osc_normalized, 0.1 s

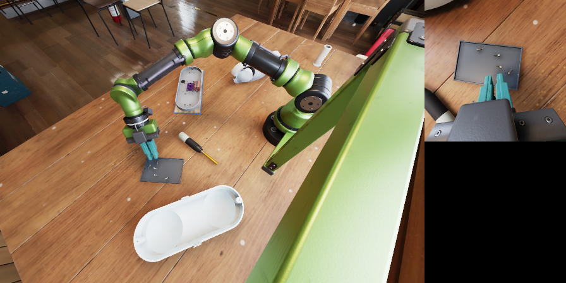R 314 436 56, -41 29 -86, 59 81 -1, 9. Camera 21 451 527, 30 -36 -88, -77 -64 0

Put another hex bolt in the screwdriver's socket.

[-0.006, 0.012, -0.022, 0.000, 0.000, 0.000, 0.73]
